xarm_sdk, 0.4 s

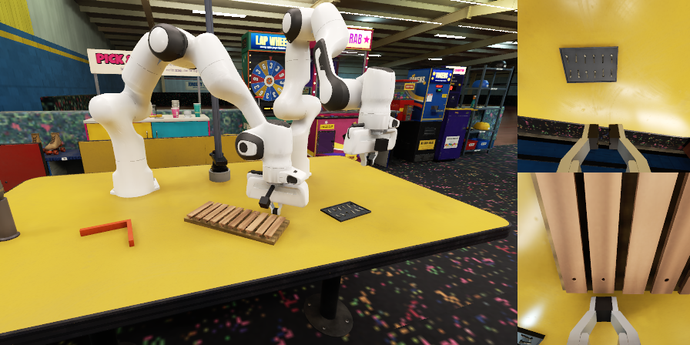R 456 109 33, 0 1 -100, -67 -74 -1, 0. L 495 408 186, 0 0 -100, -18 98 0, 11. Camera 1155 -174 401, -91 29 -30, 30 95 1
right.set_servo_cartesian([456.2, 108.5, 33.5, -179.7, 0.1, -42.4])
right.set_gripper_position(0)
left.set_servo_cartesian([494.7, 408.1, 185.9, -179.9, -0.2, -169.7])
left.set_gripper_position(117)

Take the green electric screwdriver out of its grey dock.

right.set_servo_cartesian([474.1, 79.6, 64.6, -179.9, -0.2, -36.3])
right.set_gripper_position(425)
left.set_servo_cartesian([495.9, 382.0, 130.7, -179.9, -0.2, -169.7])
